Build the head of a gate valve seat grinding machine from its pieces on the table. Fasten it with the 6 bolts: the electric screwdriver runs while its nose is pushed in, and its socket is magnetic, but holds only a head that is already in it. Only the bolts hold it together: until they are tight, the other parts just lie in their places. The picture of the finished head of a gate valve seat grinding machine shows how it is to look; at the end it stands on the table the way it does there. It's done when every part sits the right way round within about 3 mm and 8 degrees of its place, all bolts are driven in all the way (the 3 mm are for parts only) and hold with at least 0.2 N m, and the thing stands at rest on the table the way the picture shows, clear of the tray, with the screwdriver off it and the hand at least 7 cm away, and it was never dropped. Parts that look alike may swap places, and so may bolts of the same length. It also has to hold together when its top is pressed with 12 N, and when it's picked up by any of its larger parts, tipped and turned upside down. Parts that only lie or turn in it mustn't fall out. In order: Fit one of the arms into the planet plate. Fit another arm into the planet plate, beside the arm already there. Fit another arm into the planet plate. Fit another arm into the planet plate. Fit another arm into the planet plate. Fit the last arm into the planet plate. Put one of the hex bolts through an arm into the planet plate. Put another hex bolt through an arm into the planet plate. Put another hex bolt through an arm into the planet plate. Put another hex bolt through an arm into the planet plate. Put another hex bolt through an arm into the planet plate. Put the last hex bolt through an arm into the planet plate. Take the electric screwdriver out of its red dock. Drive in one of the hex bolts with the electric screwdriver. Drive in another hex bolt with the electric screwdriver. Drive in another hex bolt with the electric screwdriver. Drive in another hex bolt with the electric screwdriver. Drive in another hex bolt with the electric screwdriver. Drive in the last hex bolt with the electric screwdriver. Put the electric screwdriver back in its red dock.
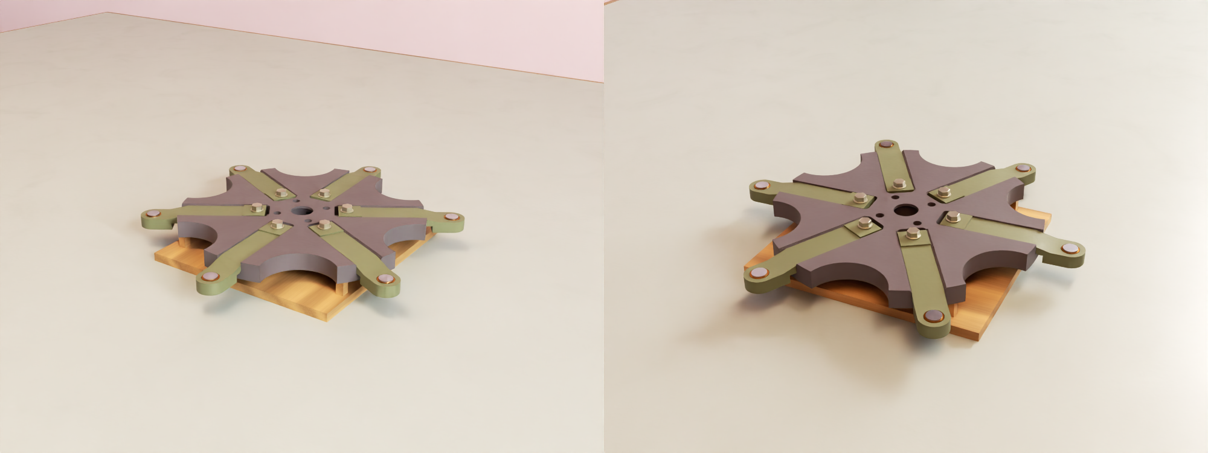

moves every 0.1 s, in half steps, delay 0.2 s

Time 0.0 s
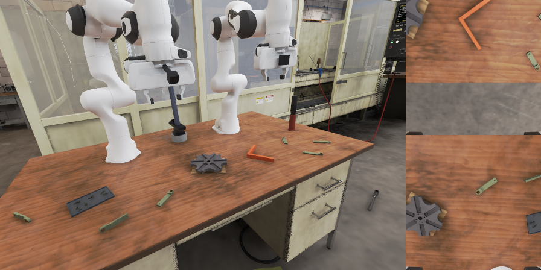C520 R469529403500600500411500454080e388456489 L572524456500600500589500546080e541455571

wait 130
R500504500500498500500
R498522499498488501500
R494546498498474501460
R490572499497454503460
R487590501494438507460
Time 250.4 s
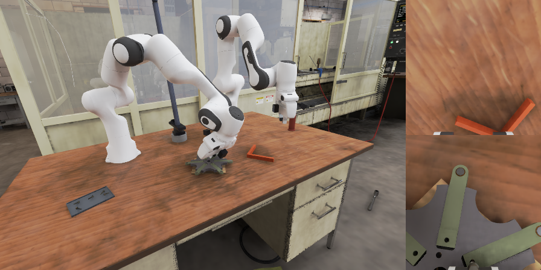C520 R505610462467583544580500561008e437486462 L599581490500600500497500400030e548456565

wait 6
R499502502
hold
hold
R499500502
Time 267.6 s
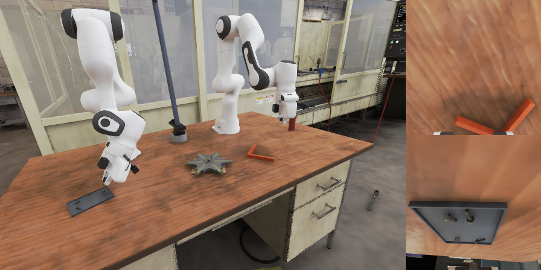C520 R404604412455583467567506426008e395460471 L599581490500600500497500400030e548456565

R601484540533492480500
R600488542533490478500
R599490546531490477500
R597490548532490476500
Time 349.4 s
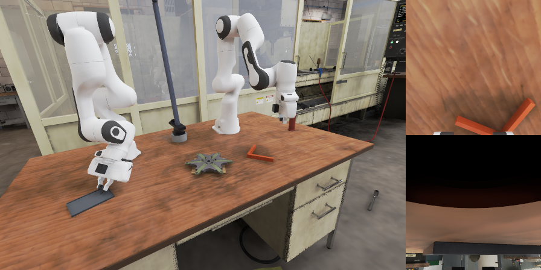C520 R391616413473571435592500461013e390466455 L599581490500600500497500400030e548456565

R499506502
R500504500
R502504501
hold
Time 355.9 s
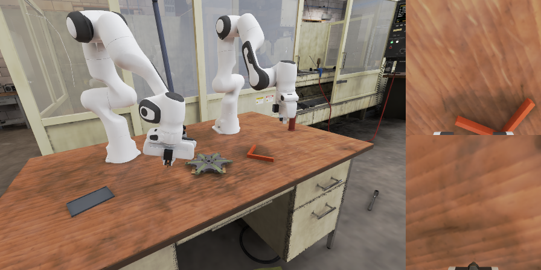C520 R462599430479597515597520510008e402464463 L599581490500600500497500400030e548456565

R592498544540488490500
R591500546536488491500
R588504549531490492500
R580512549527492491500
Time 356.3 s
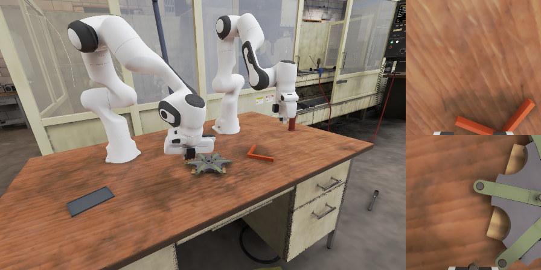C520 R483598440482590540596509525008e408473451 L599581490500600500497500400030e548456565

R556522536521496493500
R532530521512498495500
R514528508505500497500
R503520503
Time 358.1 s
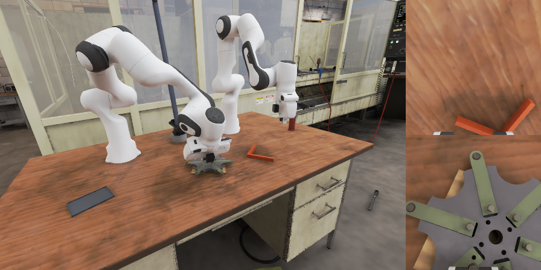C520 R496607448484583553595500530008e416486441 L599581490500600500497500400030e548456565

R499512502
R502508501
R500506500
R500506500
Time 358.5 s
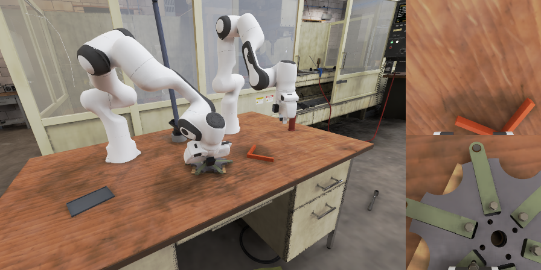C520 R496610448484583553595499530008e417488440 L599581490500600500497500400030e548456565

hold
hold
hold
hold
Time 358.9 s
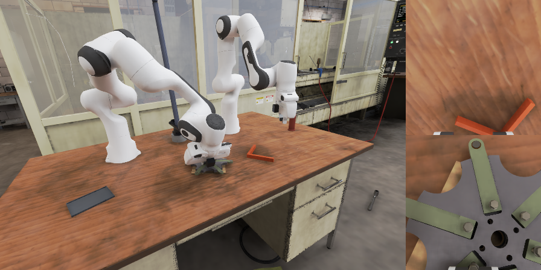C520 R496611448484583553595499530008e417488439 L599581490500600500497500400030e548456565

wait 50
R500502500 L506496508
R500504500500500500514 L516488523500502500530
R500504500500500500505 L530478542500504500500
L539468561500506500500
R499486502 L546462575500506500500
R498466501 L548460580500508500500
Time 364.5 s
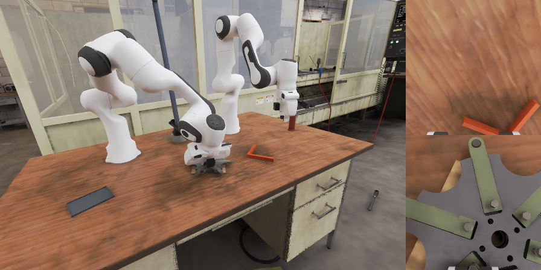C520 R496612448484583553595499530021e418489439 L603578496500600500494500400054e544456571

R481452493495504503500 L550460580500510500500
R453452481490512506500 L550462580502510501500
R430456466485520508500 L552460581502510501500
R419466455483524510500 L552460581502510501500
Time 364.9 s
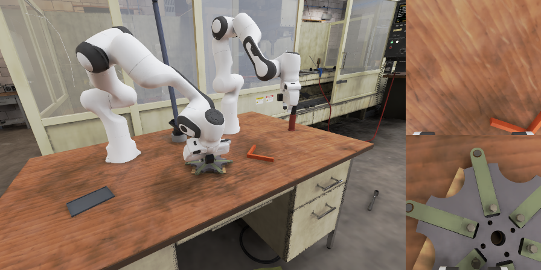C520 R493604447484585551596501527016e412480444 L614569513500600499487499401060e538455582

R416474450481526509500 L553458579500510500500e477504523
R416480450479528509500 L551460576501510498500
R417480448477530508500 L551460576502510499500
R415480447477534508500 L551460576502510501500
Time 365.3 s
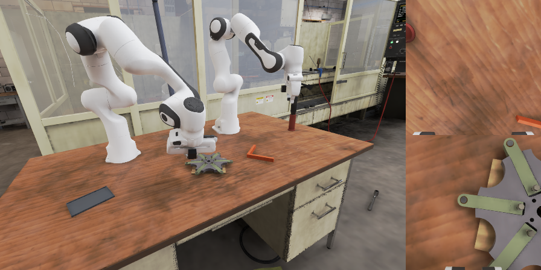C520 R476597438488590542599510508013e403468456 L625560530500600499479499402060e533456587

R415478446478534506500 L553462577502508501500
R417478442476534506500 L555466578502508499500
R420476438476536506500 L551474576502508501500
R421478439478536504500 L548478573500506500500
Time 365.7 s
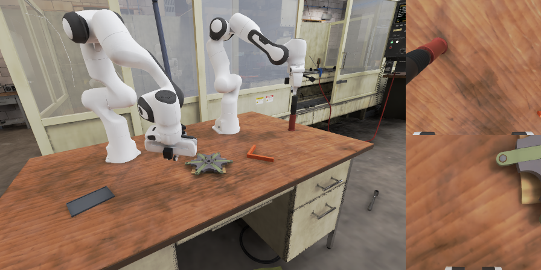C520 R458593426492596528597513481013e397461469 L636552547500600500472500404060e533456590

R421476439479534500500 L538494558
R420474438479532500500 L523512536
R422472437481532501500 L510520515
R428474439484530500500 L503516505502500499500
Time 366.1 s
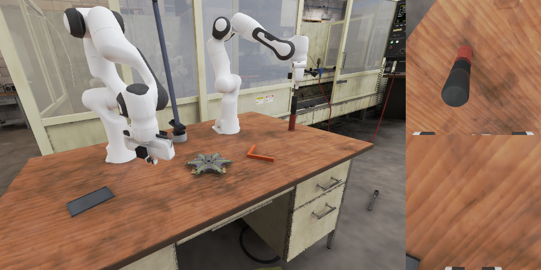C520 R440588413497599514588509454013e393458479 L645549561500600499468499405060e537456590

R438476446486522498500 L499510502
R452482458490516499500
R465486468492512500500
R475490477494508498500
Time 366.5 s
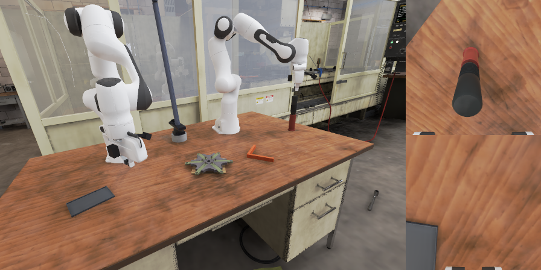C520 R426582401500600503577502436013e390457482 L645552562500600500468500405060e538456589

R485492486
hold
hold
hold
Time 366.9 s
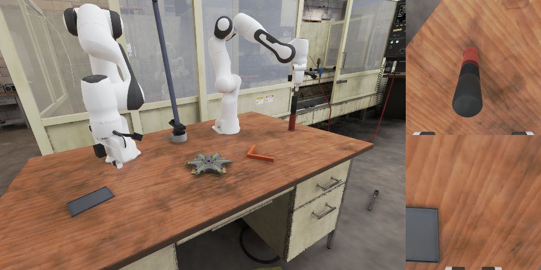C520 R421580396501600500574499433013e390456482 L645552562500600500468500405060e538456589

hold
R500500500
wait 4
L500506500
L501520502
L503534505
L500544506
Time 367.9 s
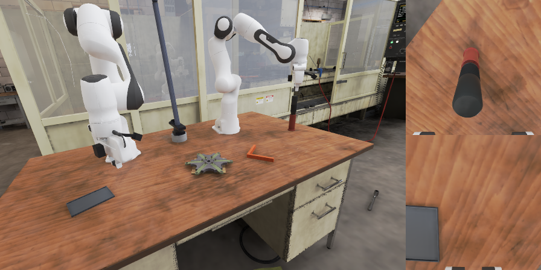C520 R421580396501600500574499433013e390456482 L645553562501600500468500405060e538456589

L500548506
L501544504
L500540500
L498534499
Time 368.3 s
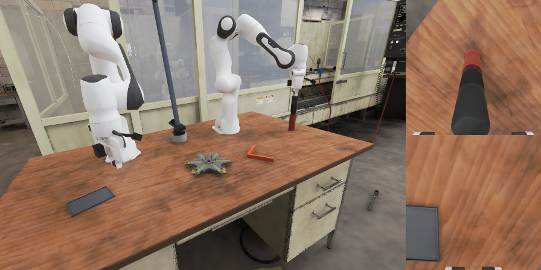C520 R421580396501600500574499433013e390456482 L646563563500600500468500405060e544456586

L498528499
L498522499
L498518499
hold
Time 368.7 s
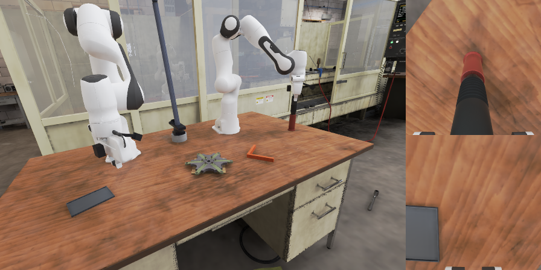C520 R421580396501600500574499433013e390456482 L646570563500600500468500405060e547456584

hold
L500500500500500500460
L500500500500500500460
L500500500500500500460
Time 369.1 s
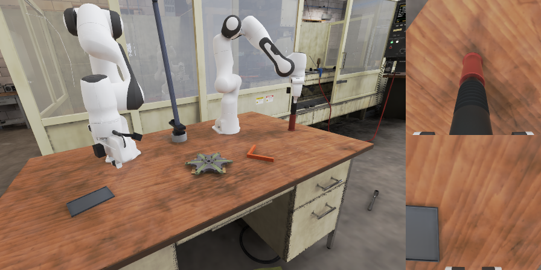C520 R421580396501600500574499433013e390456482 L645571563500600500468500405060e548456584

L500500500500500500460
L500500500500500500490
L501500498500500500490
L501500498500500500490
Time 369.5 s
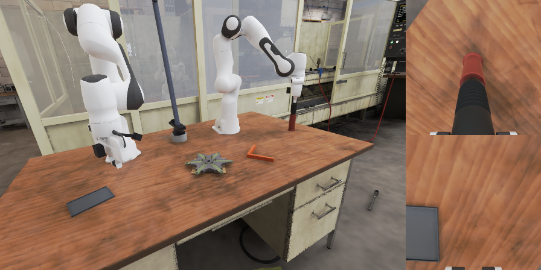C520 R421580396501600500574499433013e390456482 L645571563500600500468501405036e548456584

hold
hold
L500500500
hold
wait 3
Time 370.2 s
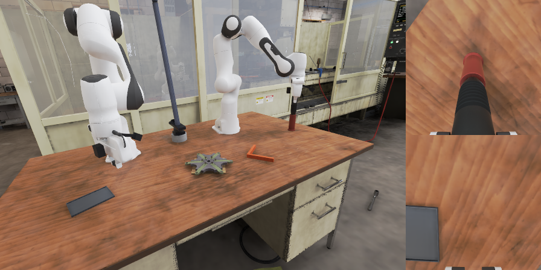C520 R421580396501600500574499433013e390456482 L645571563500600501468501405036e548456584

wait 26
L500494500
L500470500
L502444501
L504424501
L501420502e456502517
L502406501
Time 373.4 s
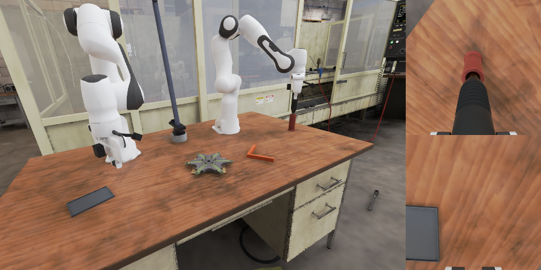C520 R421580396501600500574499433013e390456482 L645562563500600501468501405035e542456587

L496398499
L491392493
L480404484
L457432461
